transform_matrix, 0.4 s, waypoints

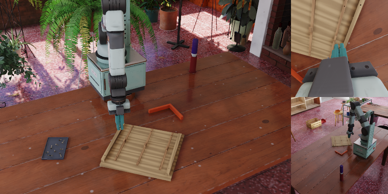R 370 -161 86, 18 -6 -98, -28 -96 1, 6. Camera 1553 -698 1068, -73 42 -54, 48 88 2
matrix: 0.945 -0.275 0.177 0.370 -0.269 -0.961 -0.056 -0.161 0.186 0.005 -0.983 0.086; gripper: 0.006

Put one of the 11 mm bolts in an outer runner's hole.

matrix: 0.993 0.111 -0.027 0.411 0.111 -0.994 -0.006 -0.076 -0.028 0.003 -1.000 0.082; gripper: 0.000
